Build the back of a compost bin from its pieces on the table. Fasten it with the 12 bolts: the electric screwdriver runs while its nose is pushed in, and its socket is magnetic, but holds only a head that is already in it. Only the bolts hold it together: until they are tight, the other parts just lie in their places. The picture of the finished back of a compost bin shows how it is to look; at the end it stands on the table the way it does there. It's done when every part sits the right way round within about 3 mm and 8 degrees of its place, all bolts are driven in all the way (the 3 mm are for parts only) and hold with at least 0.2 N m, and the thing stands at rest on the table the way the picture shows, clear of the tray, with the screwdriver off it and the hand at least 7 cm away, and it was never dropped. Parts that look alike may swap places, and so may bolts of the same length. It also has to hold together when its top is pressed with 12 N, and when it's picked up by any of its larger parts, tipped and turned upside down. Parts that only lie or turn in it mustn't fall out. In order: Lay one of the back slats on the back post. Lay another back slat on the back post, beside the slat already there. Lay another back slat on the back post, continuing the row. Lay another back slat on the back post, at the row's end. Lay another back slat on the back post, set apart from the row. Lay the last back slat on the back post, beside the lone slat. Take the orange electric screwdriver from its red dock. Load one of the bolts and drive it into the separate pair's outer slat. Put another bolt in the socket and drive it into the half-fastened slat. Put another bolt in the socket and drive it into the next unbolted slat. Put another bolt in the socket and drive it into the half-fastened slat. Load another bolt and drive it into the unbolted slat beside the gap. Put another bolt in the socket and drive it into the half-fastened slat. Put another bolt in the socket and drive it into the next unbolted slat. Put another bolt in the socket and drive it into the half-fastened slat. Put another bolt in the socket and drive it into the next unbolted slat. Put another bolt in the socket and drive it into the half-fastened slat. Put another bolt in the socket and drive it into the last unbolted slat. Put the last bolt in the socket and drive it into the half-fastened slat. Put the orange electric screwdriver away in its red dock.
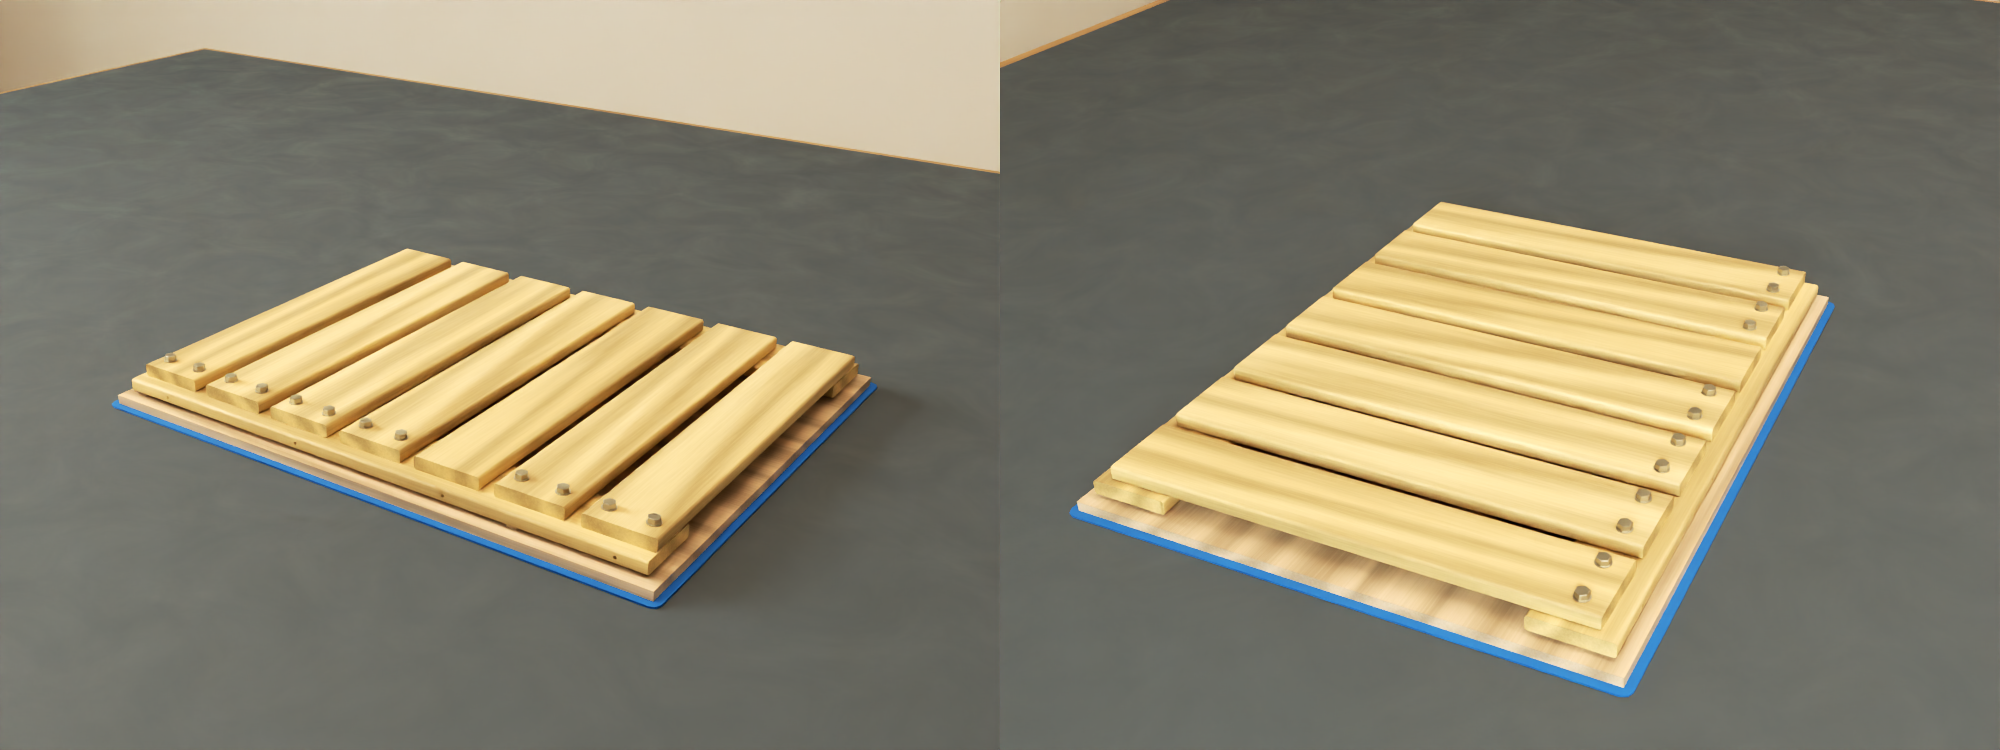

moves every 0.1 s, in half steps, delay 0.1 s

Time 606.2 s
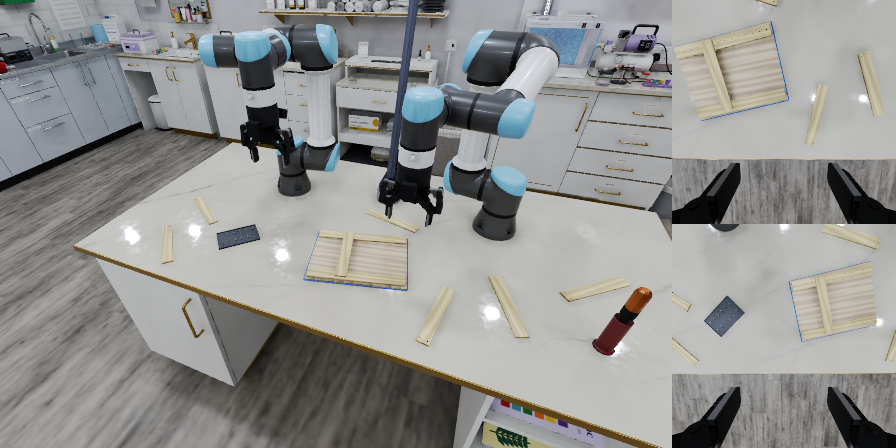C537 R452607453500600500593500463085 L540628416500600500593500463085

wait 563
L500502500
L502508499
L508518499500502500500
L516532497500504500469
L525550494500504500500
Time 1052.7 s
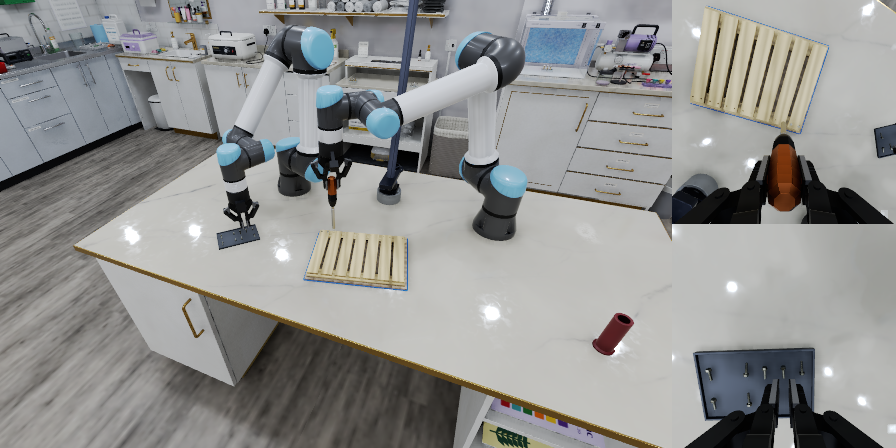C537 R408692500500600500594500535010 L491647492499600499401499486029

hold
hold
hold
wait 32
R500504500500498500500 L500502500
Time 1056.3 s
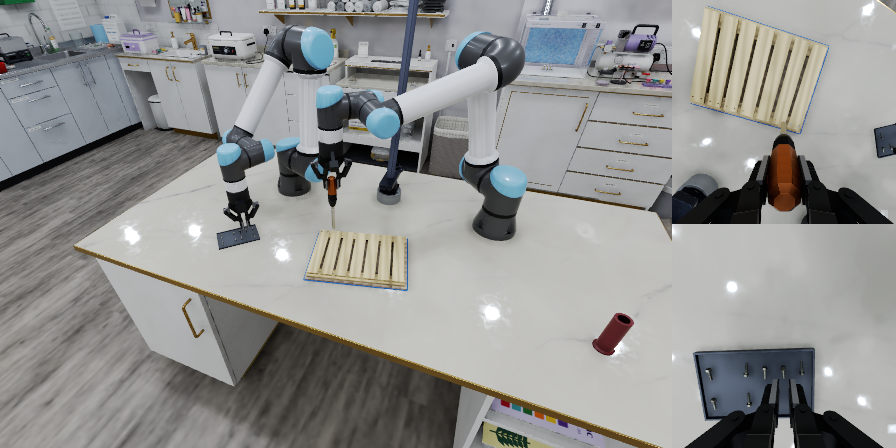C537 R408692500500600500594500535010 L491647492499600499401499486029

R500508500500496500500 L501504502
R500514500500494500500 L501504502
R500516500500492500500 L501502502
R500516500500490500500
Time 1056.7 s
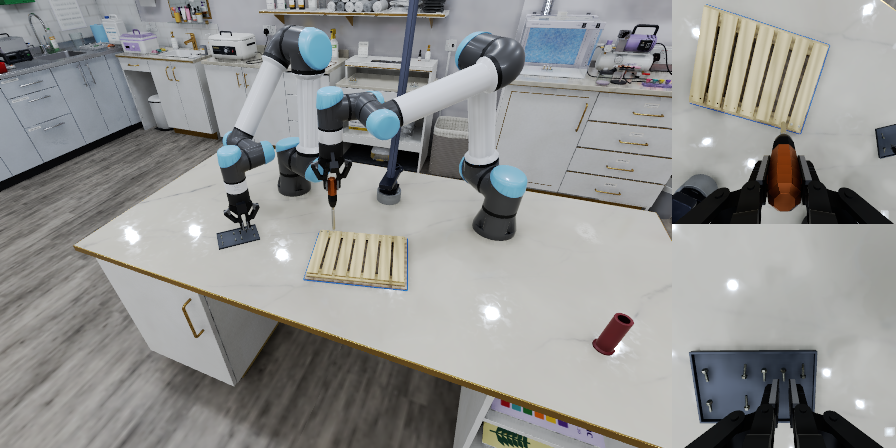C537 R408695500500600500592500539010 L491648492499600499401499486029

R499514498500492500500
R500512500 L500500500
R500510500500498500500
R500506500 L500500500
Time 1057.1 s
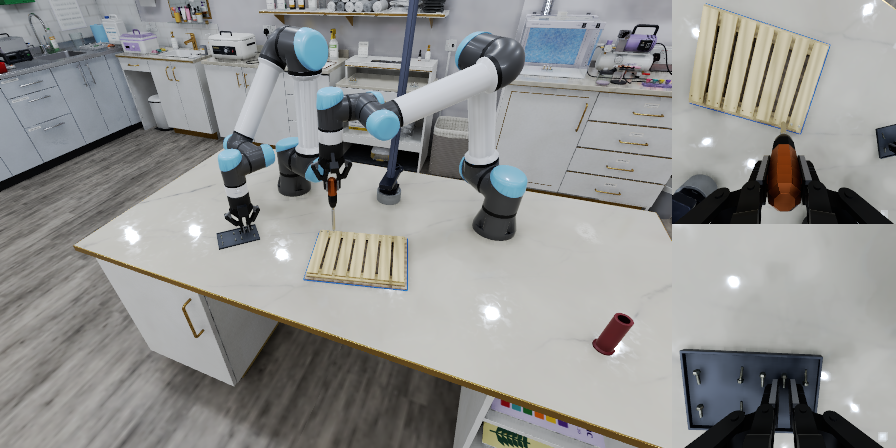C537 R408698500501600500590499543010 L491648492499600499401499486029

R502504499 L500502500
L498504501
R501502502 L498504501
L498506501
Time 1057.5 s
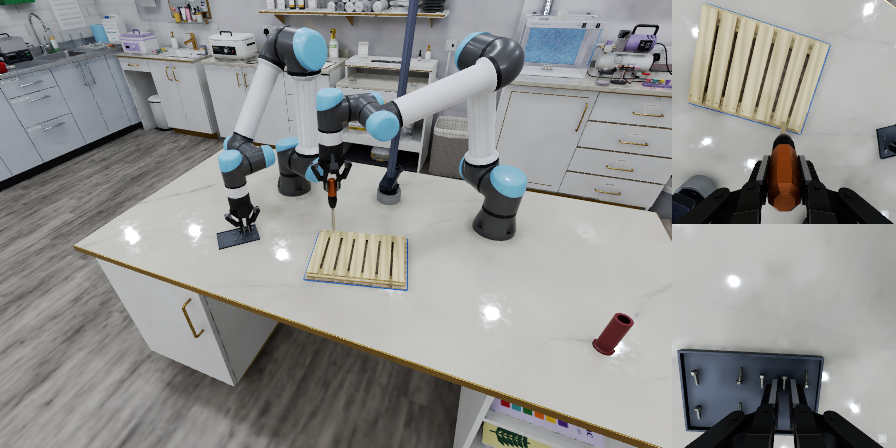C537 R408698500500600500590500543010 L490649492500600499401500486029

L500508500
R502504499 L500510500
L501510502
L501510502
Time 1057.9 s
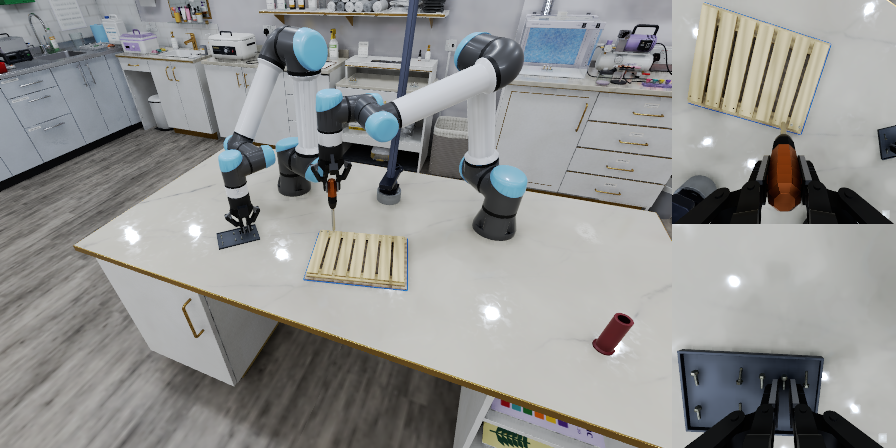C537 R408698500500600500590500543010 L490650493500600499401500486029

hold
hold
hold
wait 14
R502504499499500498495
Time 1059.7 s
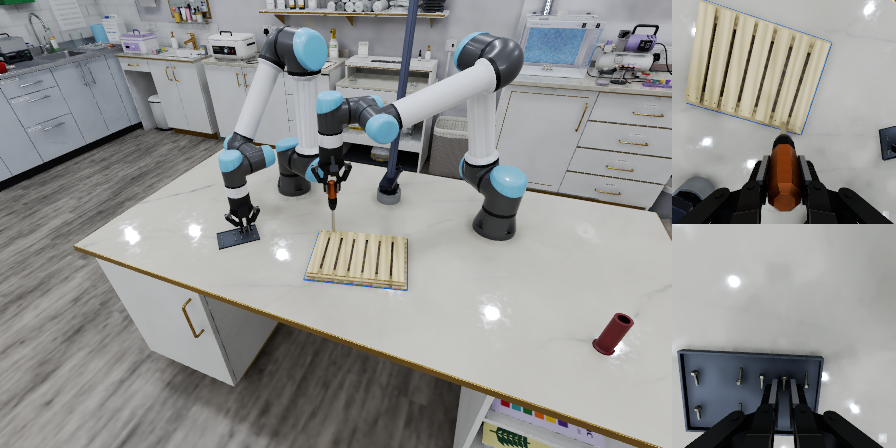C537 R408698500500600500590500543010 L491651493500600499401499486029

R502504499499500498495 L500500500
R500504500502500499494 L500504500
L500506500
R501502502500500500500 L500510500
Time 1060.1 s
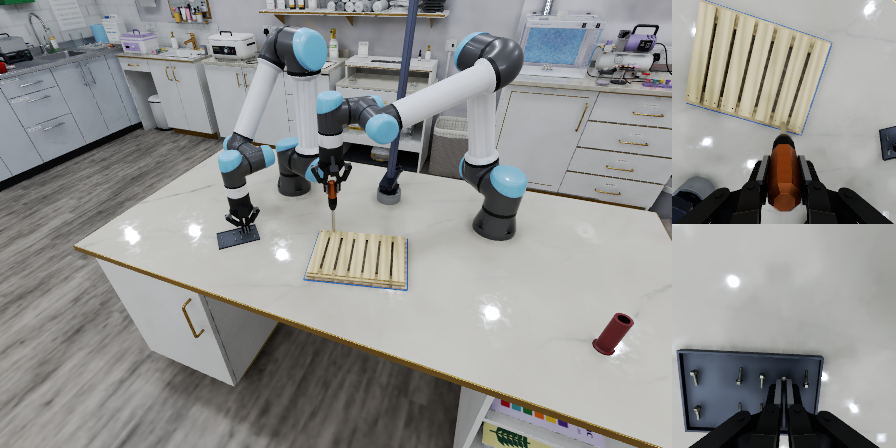C537 R408698500501600501590499543002 L491651493500600499401500486029

R501498502 L500510500
R501494502
R502480499
R501468497500502500500
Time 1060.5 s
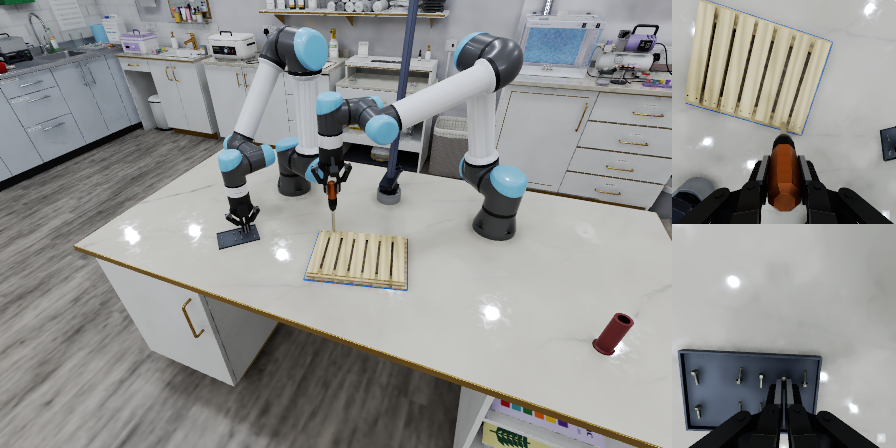C537 R409696500501600500590499543002 L491651493500600499401500486029

R506466498501508496500 L502508499
R510474499501516491500
R520486498504526486500
R530492497507538481500
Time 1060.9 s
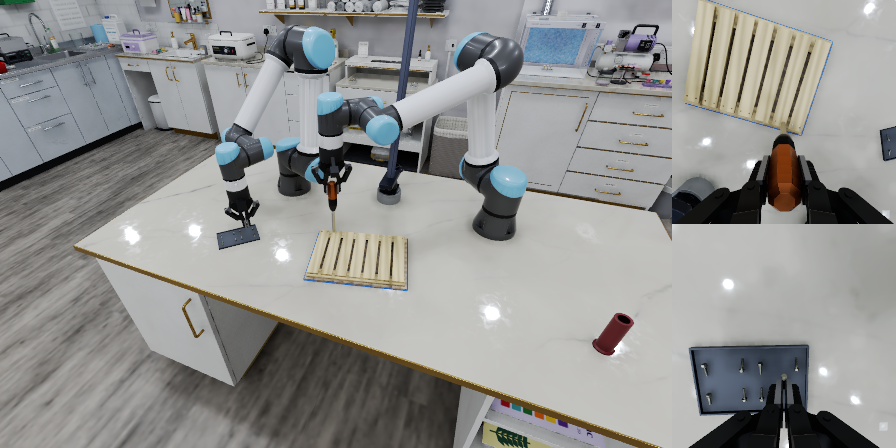C537 R411691499506600501595494531002 L491651492499600499401499486029

R542494495512550477500
R553494494514560472500
R557492494518564471500 L500508500
R559492494524566469500
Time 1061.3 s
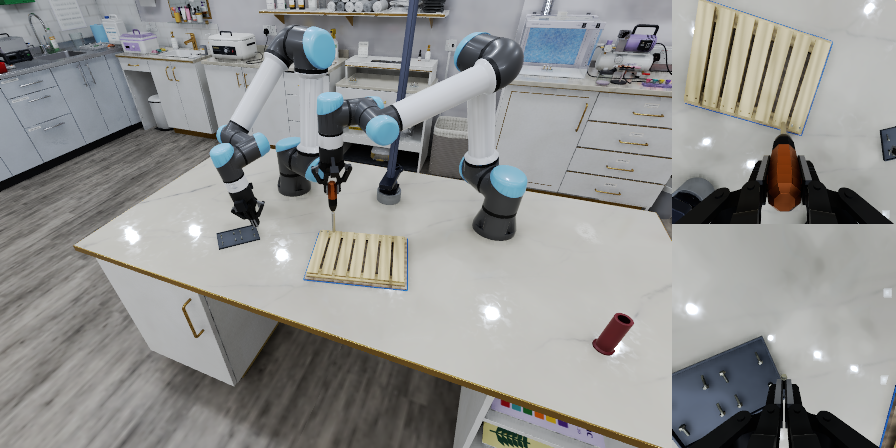C537 R422689498526597504596475488002 L491652492500600499401499486029

R558494492528566468500
R559494494532566469500
R558492492535564470500 L500508500
R558492492539560471500
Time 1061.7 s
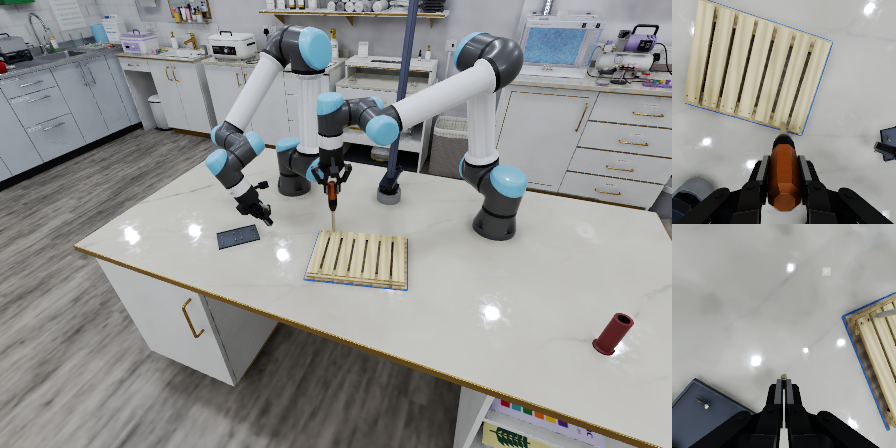C537 R435687497549587507571466438002 L491652492500600499401500486029

R556492491543556471500
R554492491546554473500
R552492492545550475500
R546492492541542476500
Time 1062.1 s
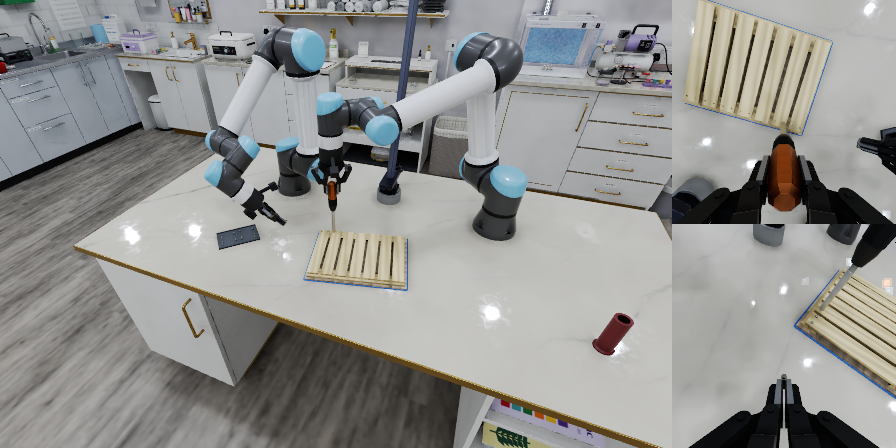C537 R447685495568573510534482408002 L491652493500600499401500486029

R538492494534532481500 L500508500
R528492497525522488500
R521490500517514493500
R513492500507506496500
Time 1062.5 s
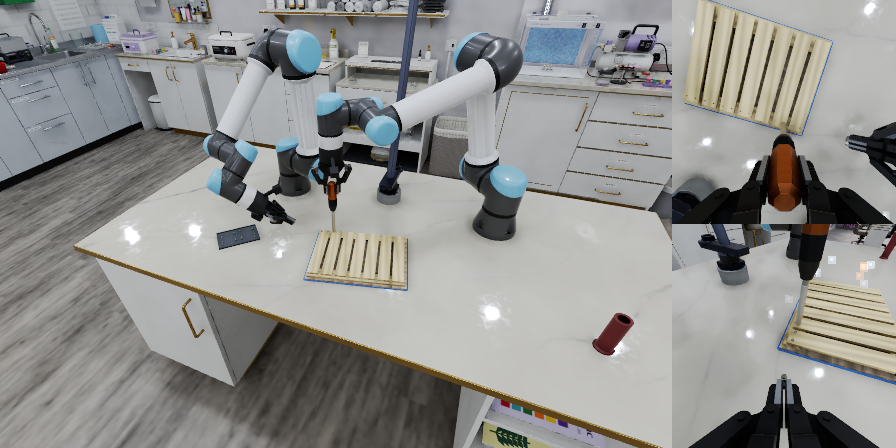C537 R453684494577563511515499401002 L491652493500600499401500486029

R506494500
hold
hold
hold
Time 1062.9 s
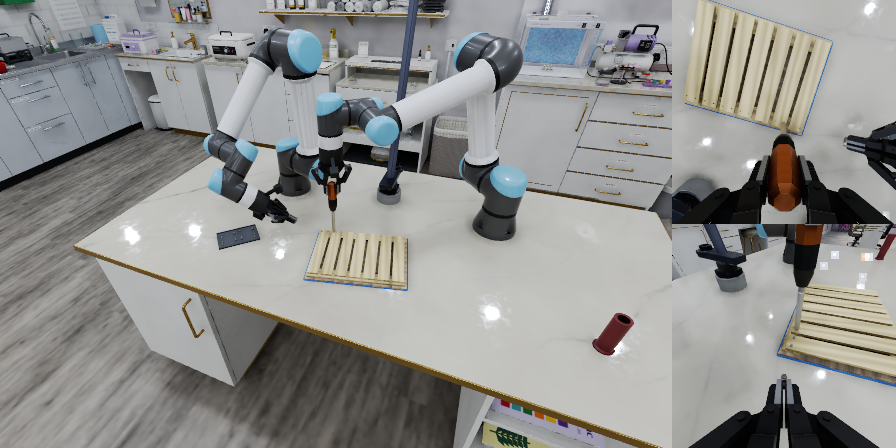C537 R454683494577563511514500401002 L491652492500600499401500486029

L502508499
hold
hold
L500506500
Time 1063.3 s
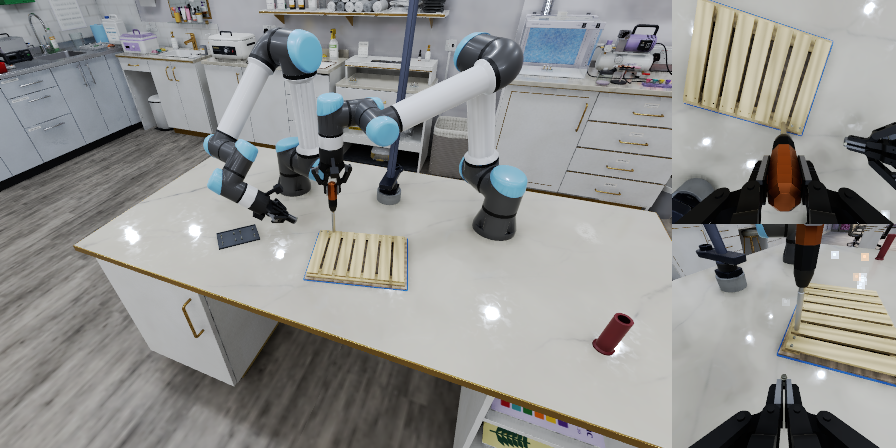C537 R454683494577563511514500401002 L491652492499600499401499486029

hold
L500508500
hold
L500508500
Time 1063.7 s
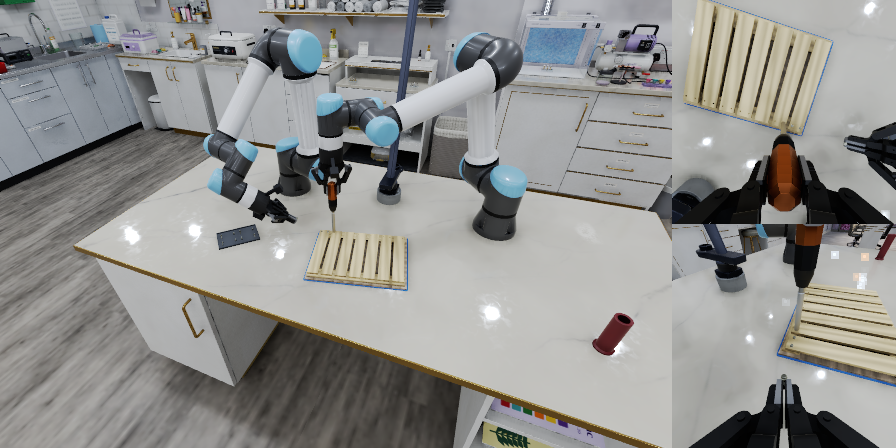C537 R454683494577563511514500401002 L491652492500600499401500486029

hold
hold
hold
hold
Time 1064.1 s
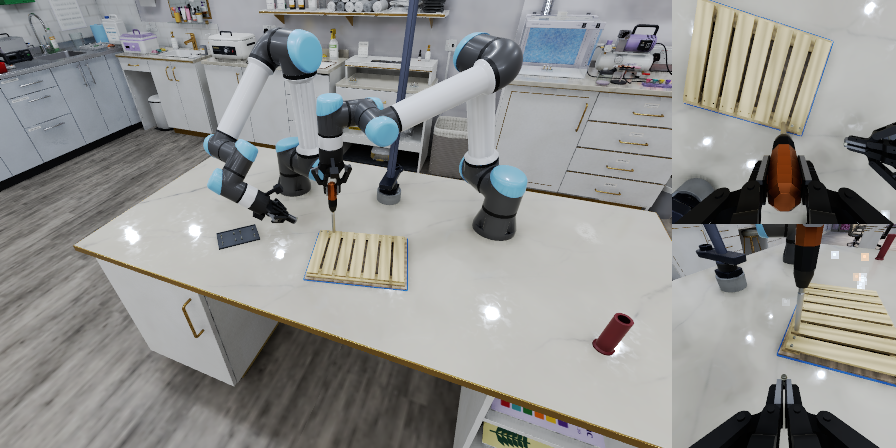C537 R454683494577563511514500401002 L491652492500600499401500486029

hold
hold
L500508500
hold
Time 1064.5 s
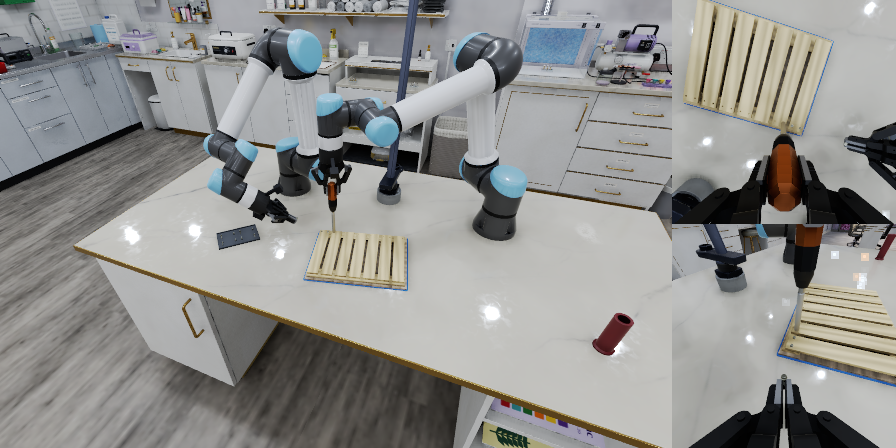C537 R454683494577563511514500401002 L490652492500600499401500486029

hold
hold
hold
hold
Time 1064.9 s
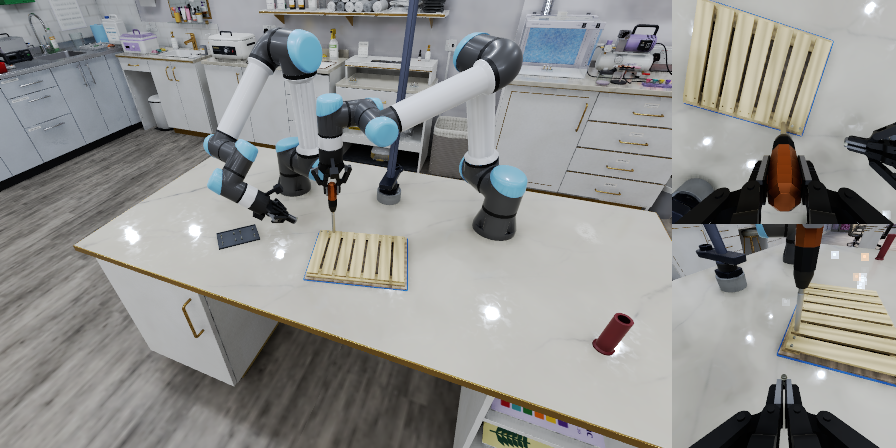C537 R454683494577563511514500401002 L490652492500600499401500486029

hold
hold
hold
hold
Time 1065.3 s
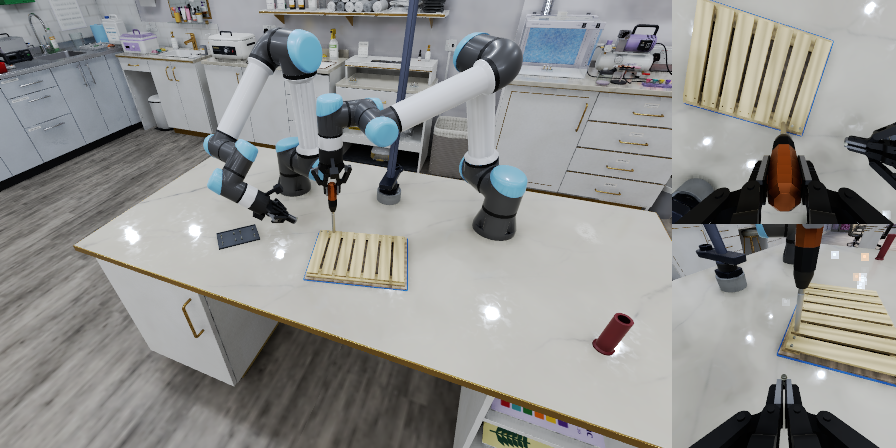C537 R454683494577563511514500401002 L490652492500600499401500486029

hold
hold
hold
hold
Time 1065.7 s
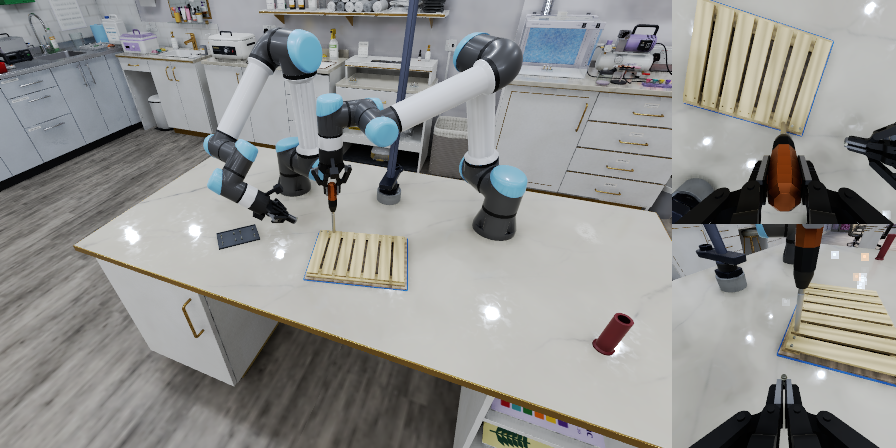C537 R454683494577563511514500401002 L490652492500600499401500486029

hold
hold
hold
hold
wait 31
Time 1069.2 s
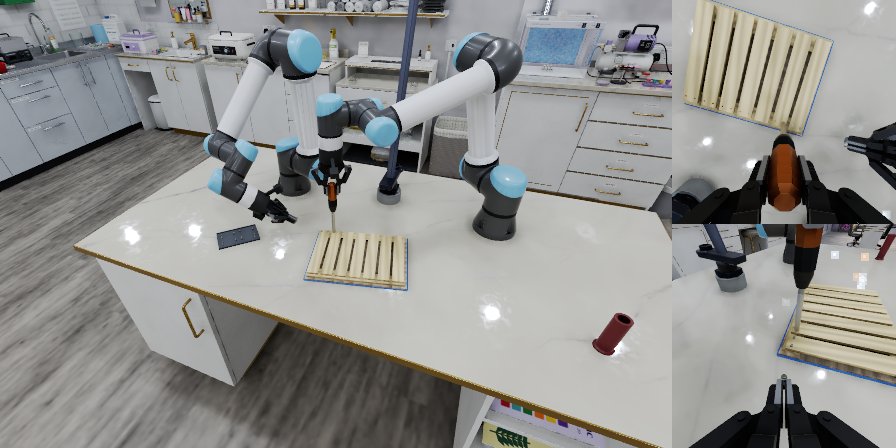C537 R454683494577563511514500401002 L490652492500600499401500486029

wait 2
L500504500
L502498499
L502496499
L500496500
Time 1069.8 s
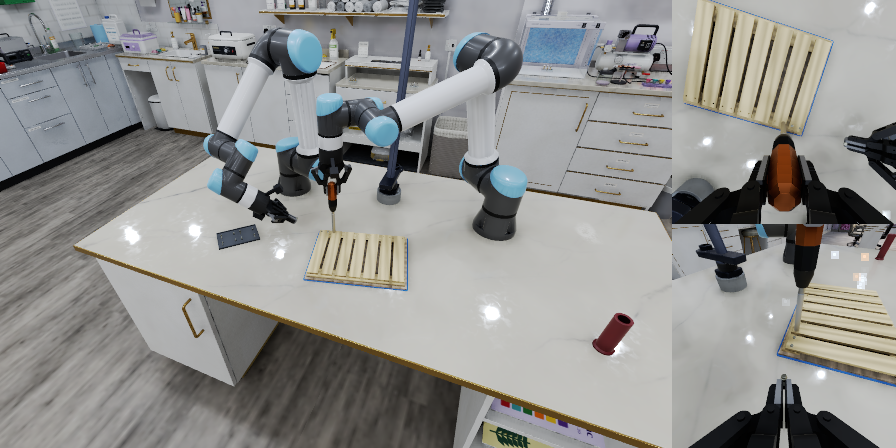C537 R454683494577563511514500401002 L491652492499600499401499486029

L500494500
L500492500
L500488500
L500484500
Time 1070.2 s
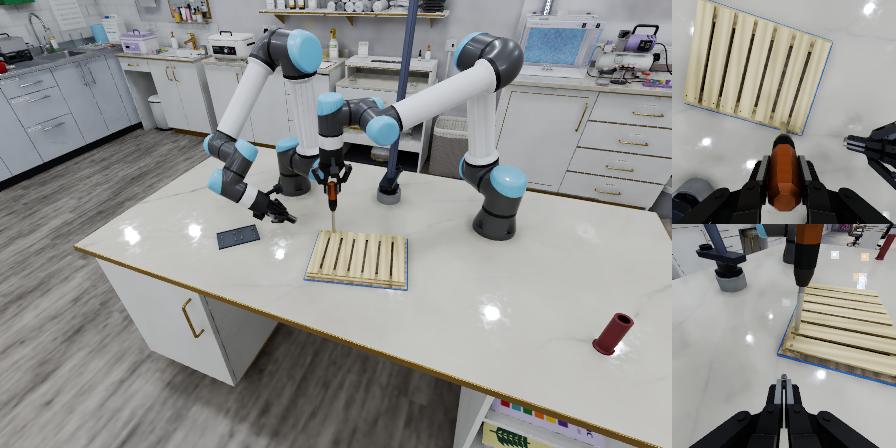C537 R454683494577563511514500401002 L491651492499600499401499486029

L499480503499500503500
L497476503500500506500
L494474506499500515500
L487472511496500527500
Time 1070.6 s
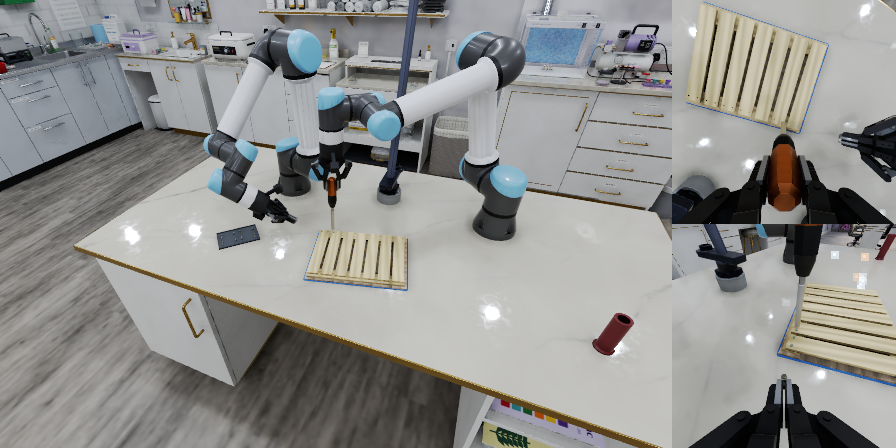C537 R454683494577562511514500401002 L490647493496600499401495486029

L482468516493500538500
L478466522494500546500
L476470524494500548500
L477482520494500542500
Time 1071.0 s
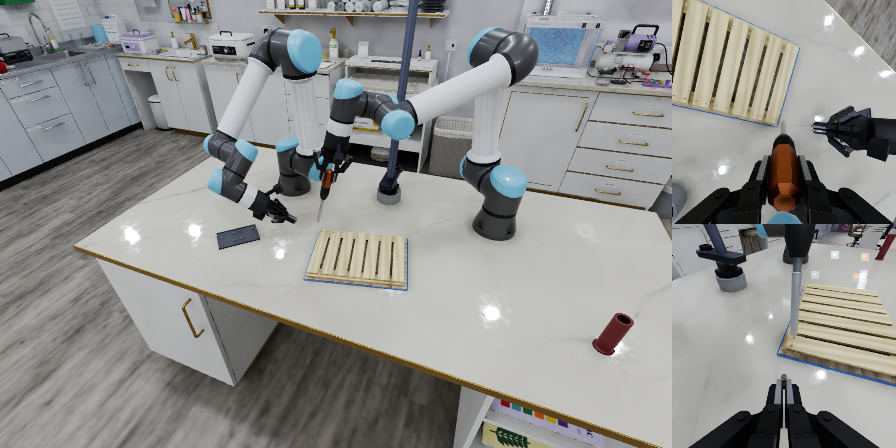C537 R454683494577562511514500401002 L486640497467594495407466487029

L481494512496500528500
L487502506499500515500
L492502502498500507500
hold
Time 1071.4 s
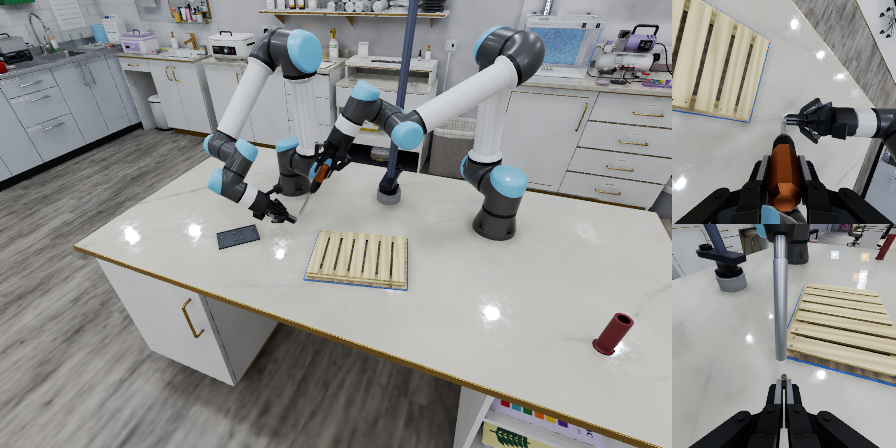C537 R454683494577563511514500401002 L482639499451587492414450488029

L500500500501500502500
hold
L500498500
hold
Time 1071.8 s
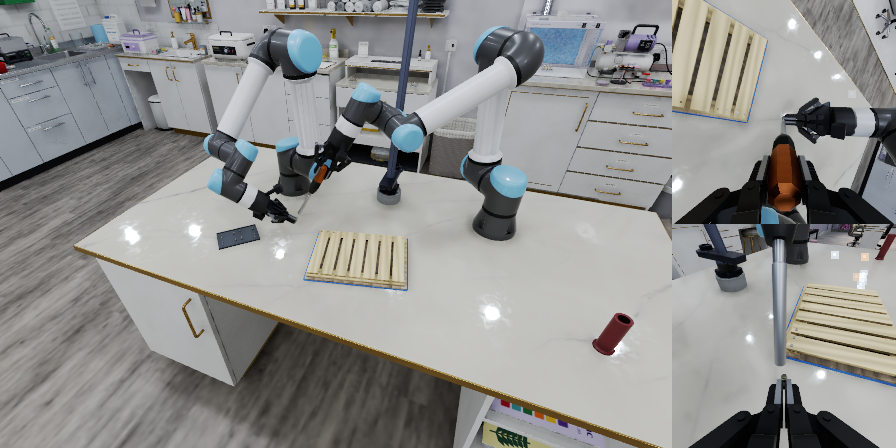C537 R454683494577563511514500401002 L482639499450586492415449488029

hold
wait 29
R500500500501500497500
R503496501501500491500
R503494503501500485500
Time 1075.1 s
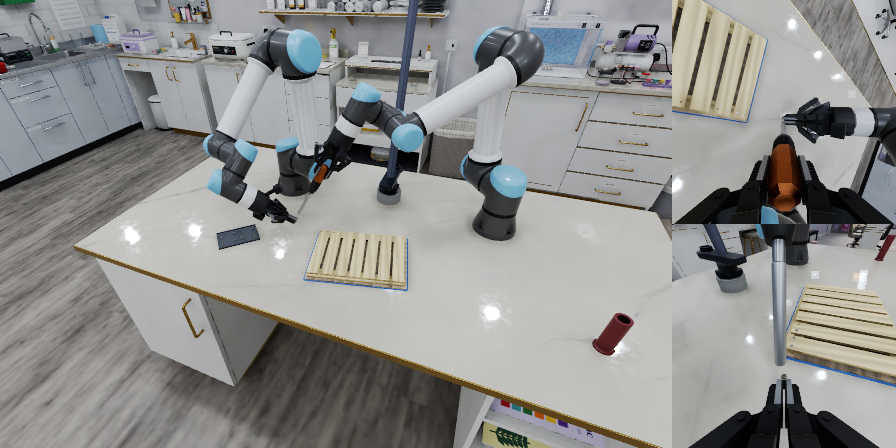C537 R454682494579560511514500401002 L482639499450586492415449488029

R504492505502500480500
R506492505504500480500
R505492503503500484500
R503494501501500491500
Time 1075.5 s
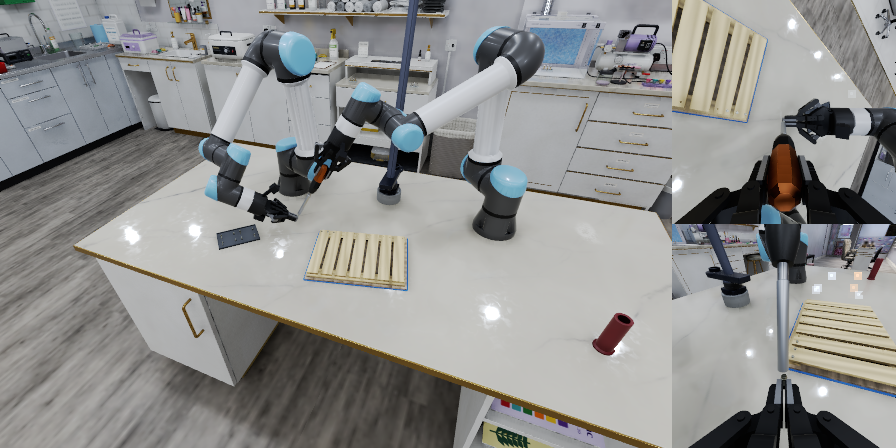C537 R455681495586549512514500401002 L482639499450586492415449488029

R501496502
R503496501
R504496501
R504496501
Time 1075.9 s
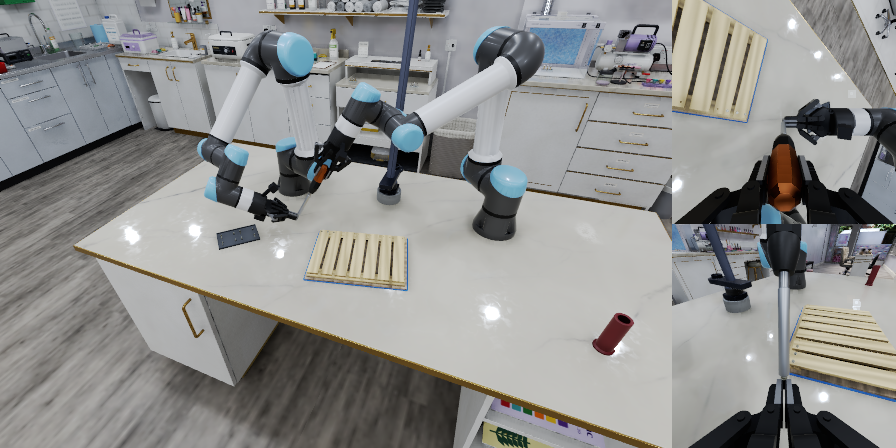C537 R456680495587548512514500401002 L482639499450586492415449488029

hold
R504498501
R504500501
R504500501501500502500
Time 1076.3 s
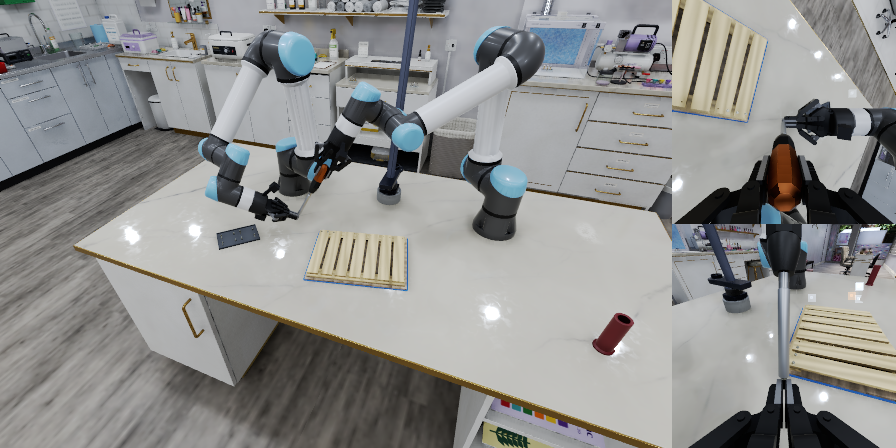C537 R457680496587548512514500401002 L482639499450586492415450488029

R502498499499500509500
R502496499497500518500
R502494499497500522500
R502494499496500520500
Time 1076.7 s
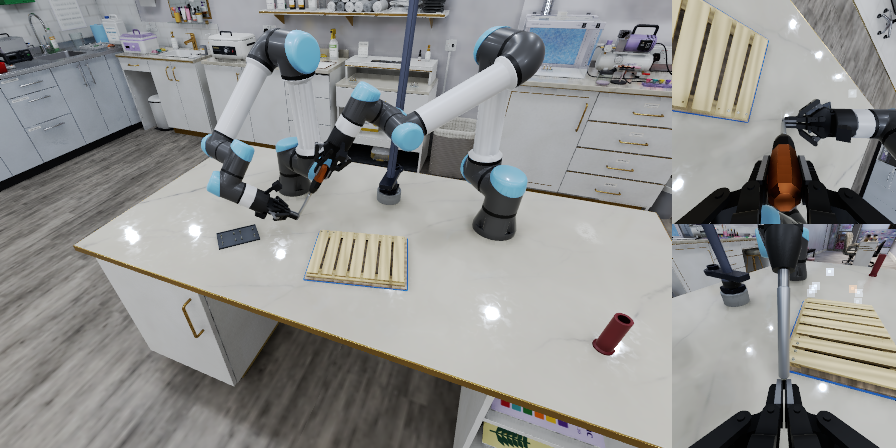C537 R457679495581558511514500401002 L482639499450587492414450487029

R504492501497500511500
R505490503
R505490503
R504492501
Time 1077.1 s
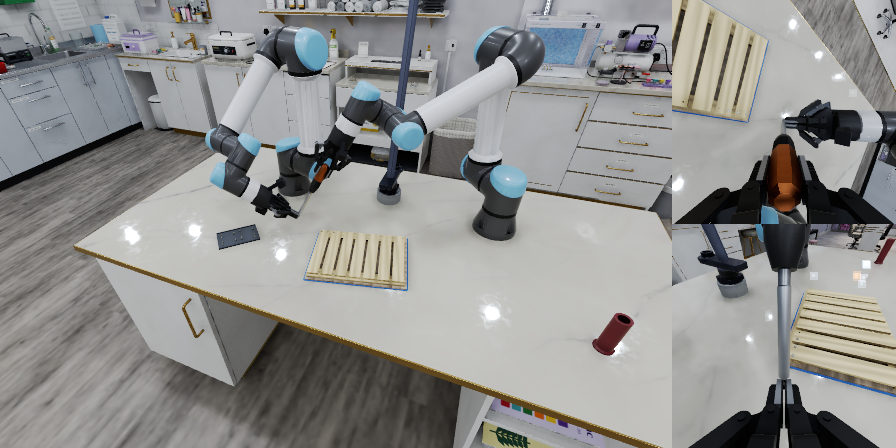C537 R457678496577563510514499401002 L482639499450586492415450488029

R504494501
hold
R500500500
R497504499
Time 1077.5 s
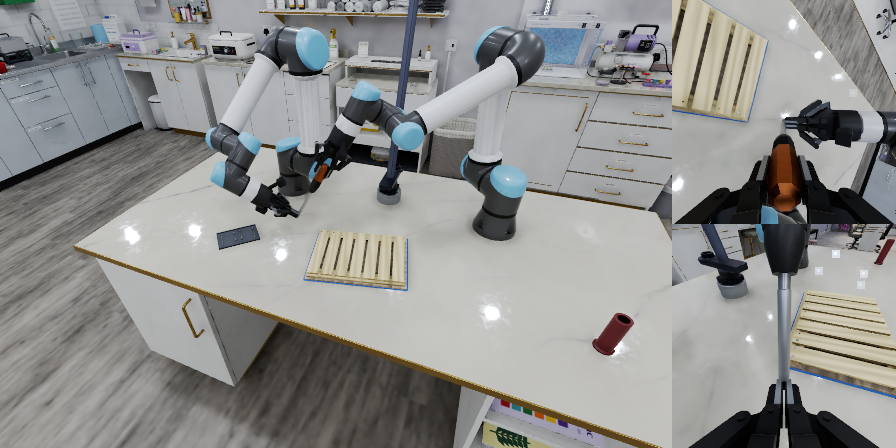C537 R457678496577563510514499401002 L482639499450586492415449487029

hold
hold
hold
hold
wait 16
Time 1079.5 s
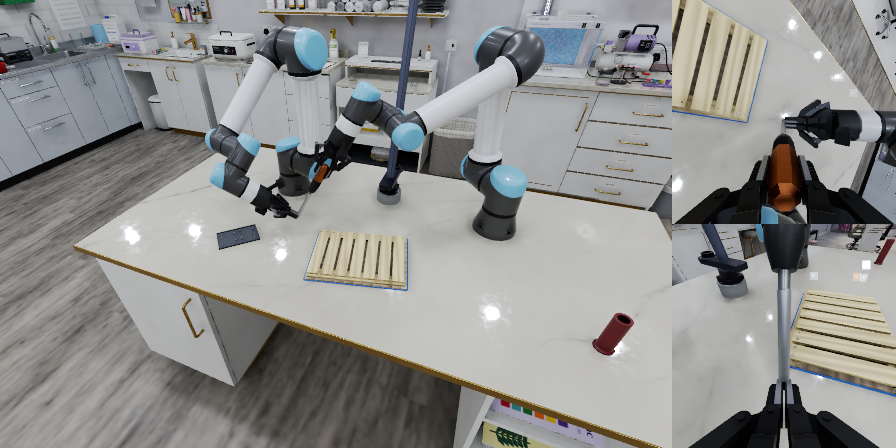C537 R457678495577562511514499401002 L482639499450586492415449488029

hold
R500500500
R498502501502500499514
R498502501500500500504
hold
R500500500500500500500
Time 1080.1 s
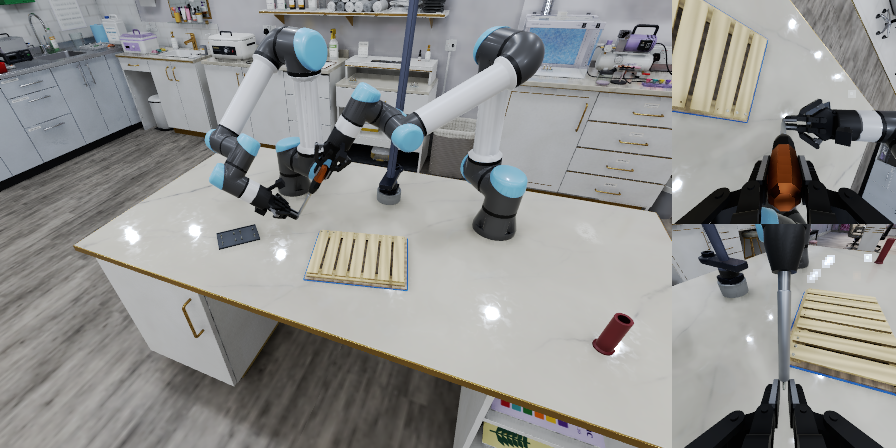C537 R456679496577562511514499401010 L482639499450586492415449488029

hold
R494496500
R485490499 L502496499
R475484495498498501500 L504492501
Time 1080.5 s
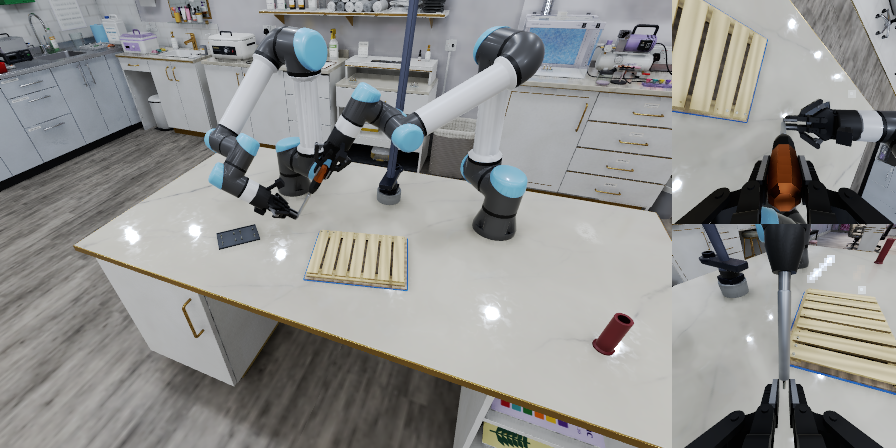C537 R455678495577562511514500401010 L482639499450586492415449488029

R469484495494496502500 L508488499
R465494496487490506500 L514486498501500496500
R459504496478480511500 L520490496502500487500
R444510497466468517500 L524500488503500476500
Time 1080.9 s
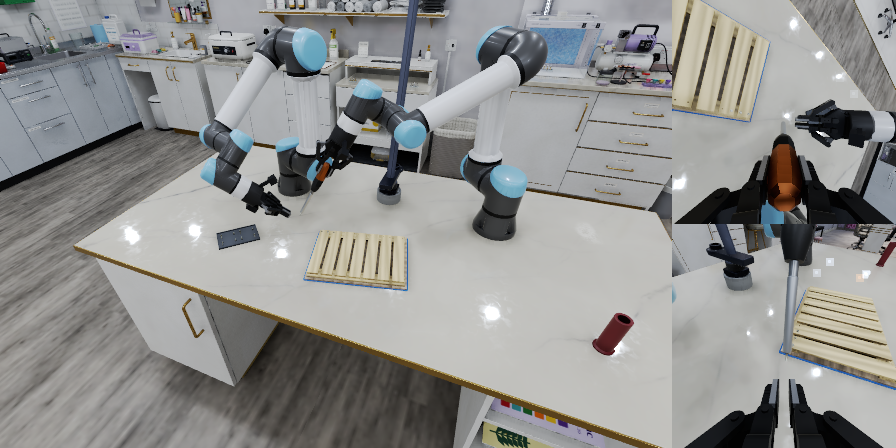C537 R447676494573567510522490403010 L485637499454588493413453487029

R432514497459460522500 L527512481506500465500
R421516496454450525500 L534520474507500456500
R412518494451442530500 L538526473506500452500
R408520496453438532500 L535530478506500458500
